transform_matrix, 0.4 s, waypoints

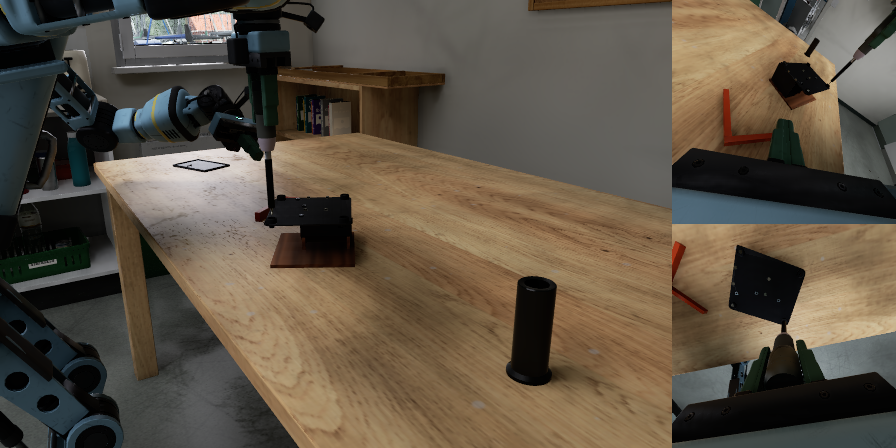R 380 -289 246, 1 0 -100, 0 -100 0, 35. L 485 29 125, 9 -90 -42, -94 -22 27, 0. Base. Camera 50 -1098 356, 46 83 -31, 87 -49 -2
right matrix: 1.000 0.002 0.013 0.380 0.002 -1.000 0.001 -0.289 0.013 -0.001 -1.000 0.246; gripper: 0.035
left matrix: 0.339 -0.937 0.086 0.485 -0.372 -0.218 -0.902 0.029 0.864 0.274 -0.422 0.125; gripper: 0.000
base: 0.000 0.000 0.000

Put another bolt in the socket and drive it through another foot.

right matrix: 1.000 0.002 0.011 0.379 0.002 -1.000 0.004 -0.290 0.011 -0.004 -1.000 0.243; gripper: 0.000
left matrix: 0.490 -0.869 0.067 0.482 -0.500 -0.343 -0.795 0.126 0.714 0.356 -0.602 0.112
